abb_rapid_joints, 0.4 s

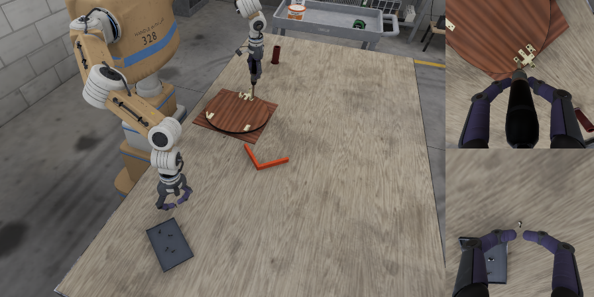R joints 91 48 -123 54 -61 19 46, 431 -527 18, 1 1 -100, 59 81 1, 9, tips 0 -13 130, 0 12 130. L joints 109 -2 -121 62 -73 27 107, 482 136 151, 2 6 -100, -69 72 3, 24, tips 0 20 146, 0 -20 146. Torso joints 469. Base. Camera 763 -961 824, -25 65 -71, 93 37 1
T_ROB_R: MoveAbsJ [90.8,48.3,-122.6,53.8,-61.4,18.5,46.4], vmax, fine, tool0;
T_ROB_R: g_MoveTo 9.1;
T_ROB_R: Set_thumb [0.0,-13.2,130.2];
T_ROB_R: Set_index [0.0,12.5,130.4];
T_ROB_L: MoveAbsJ [109.0,-1.7,-120.7,62.2,-72.6,26.7,106.9], vmax, fine, tool0;
T_ROB_L: g_MoveTo 23.6;
T_ROB_L: Set_thumb [0.0,20.4,146.0];
T_ROB_L: Set_index [0.0,-19.8,146.2];
Set_torso [469.2];
Set_base [0.0,0.0,0.0];

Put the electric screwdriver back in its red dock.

T_ROB_R: MoveAbsJ [90.8,48.2,-122.7,53.6,-61.4,18.6,46.4], vmax, fine, tool0;
T_ROB_R: Set_thumb [0.0,-12.6,130.2];
T_ROB_R: Set_index [0.0,12.7,130.5];
T_ROB_L: MoveAbsJ [112.2,-2.3,-121.1,60.8,-74.4,30.6,101.8], vmax, fine, tool0;
T_ROB_L: g_MoveTo 8.6;
T_ROB_L: Set_thumb [0.0,-4.4,134.6];
T_ROB_L: Set_index [0.0,15.2,128.1];
